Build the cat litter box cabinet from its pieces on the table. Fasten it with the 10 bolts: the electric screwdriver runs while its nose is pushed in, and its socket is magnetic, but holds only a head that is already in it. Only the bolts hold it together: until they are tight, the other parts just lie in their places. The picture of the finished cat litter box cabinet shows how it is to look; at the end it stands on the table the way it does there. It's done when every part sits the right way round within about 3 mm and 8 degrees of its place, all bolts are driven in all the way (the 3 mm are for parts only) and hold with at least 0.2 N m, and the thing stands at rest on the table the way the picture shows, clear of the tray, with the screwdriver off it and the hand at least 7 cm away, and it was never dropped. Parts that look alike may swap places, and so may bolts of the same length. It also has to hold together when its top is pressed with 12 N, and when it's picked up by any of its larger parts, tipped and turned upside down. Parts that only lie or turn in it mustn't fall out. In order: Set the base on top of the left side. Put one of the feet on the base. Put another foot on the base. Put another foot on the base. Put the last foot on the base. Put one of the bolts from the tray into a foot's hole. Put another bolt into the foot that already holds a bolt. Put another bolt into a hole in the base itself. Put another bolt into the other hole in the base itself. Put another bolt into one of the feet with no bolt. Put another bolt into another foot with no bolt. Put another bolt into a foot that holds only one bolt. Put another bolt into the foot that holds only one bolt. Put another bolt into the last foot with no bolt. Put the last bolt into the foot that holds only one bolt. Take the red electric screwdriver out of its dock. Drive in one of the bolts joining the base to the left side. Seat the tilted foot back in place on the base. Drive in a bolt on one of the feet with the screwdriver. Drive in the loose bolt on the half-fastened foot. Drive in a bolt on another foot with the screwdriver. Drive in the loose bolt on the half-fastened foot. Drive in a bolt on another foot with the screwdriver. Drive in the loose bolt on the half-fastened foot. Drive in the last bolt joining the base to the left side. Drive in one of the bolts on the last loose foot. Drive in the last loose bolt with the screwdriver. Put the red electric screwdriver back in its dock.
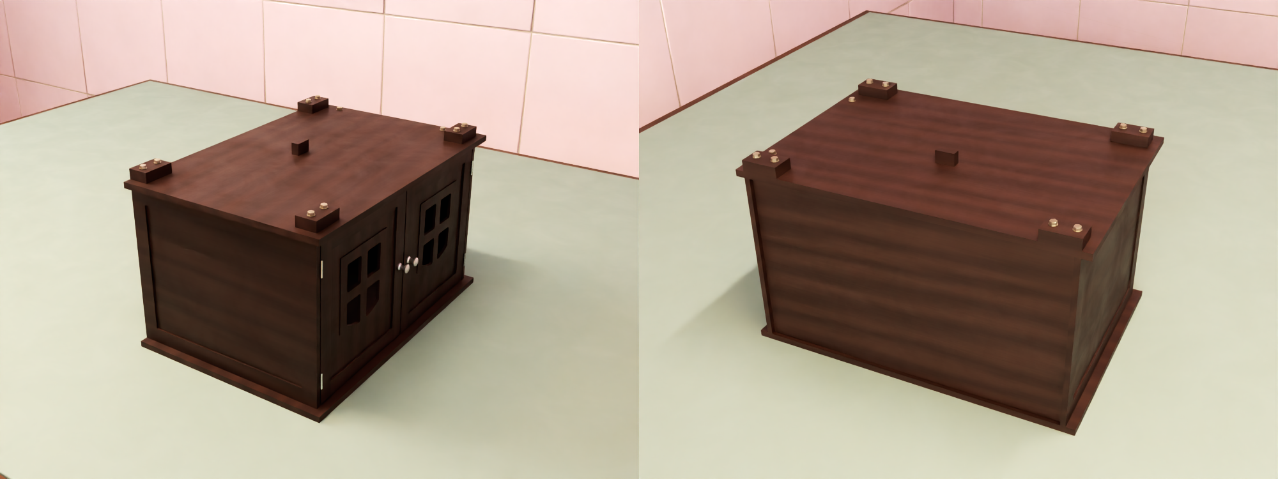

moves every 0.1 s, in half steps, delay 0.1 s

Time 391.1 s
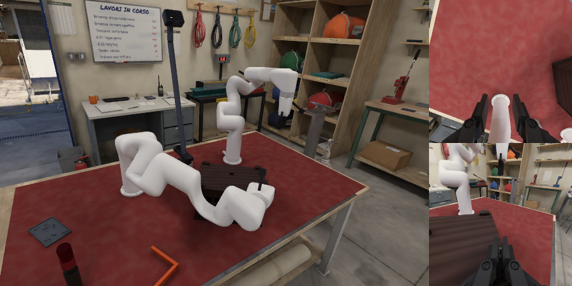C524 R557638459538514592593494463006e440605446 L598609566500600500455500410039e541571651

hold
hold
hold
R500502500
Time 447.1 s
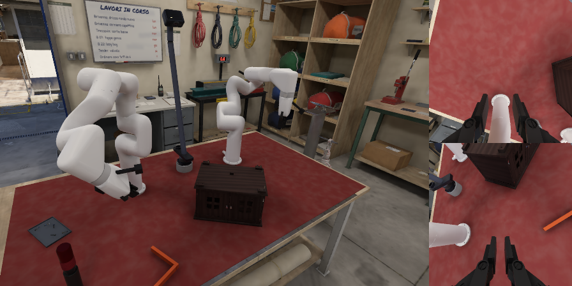C524 R422634429538579548535535413013e401547498 L598609566500600500455500410039e541571651

R396526472490522519500
R398534480490522519500
R401544490490522519500
R402552495488522518500
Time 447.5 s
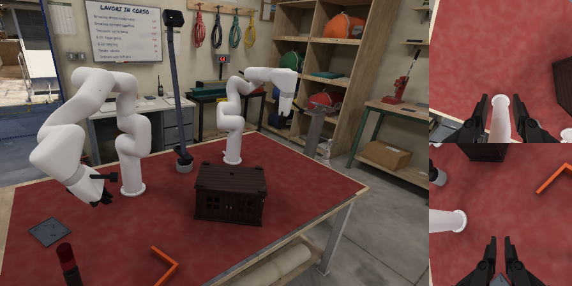C524 R401640424533587536516533407013e399547499 L598609566500600500455500410039e541571651

R406558498486522517500
R411564501486522517500
R412568502486522517500
R411570501485524516500
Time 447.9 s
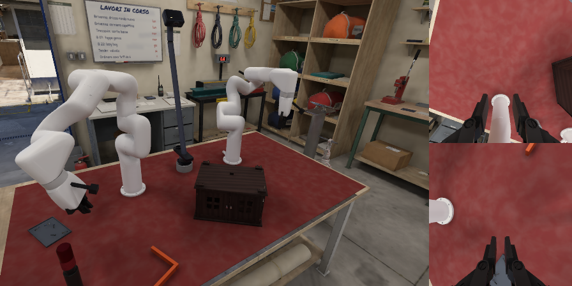C524 R381652423527593523497525403013e397547498 L598609566500600500455500410039e541571651

R411570501485524516500
R414566503486524514500
R415570509486524514500
R424568510485522512500
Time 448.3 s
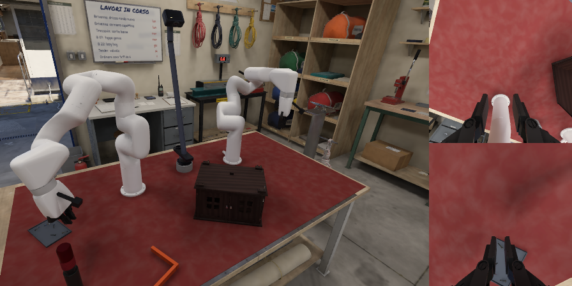C524 R362666424521597511478515404013e392548495 L598609566500600500455500410039e541571651

R434564509486520510500
R448556506490516508500
R466540501493510507500e472508484
R486528500495504504500
